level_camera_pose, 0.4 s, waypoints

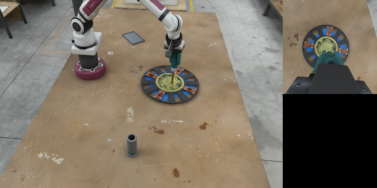R 163 640 899, 16 94 29, 89 -1 -45, 28. Camera 1563, 0 69 72, 100 0 0
R541660475516594529589499455028

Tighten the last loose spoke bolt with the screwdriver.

R541660475515594529589500454000
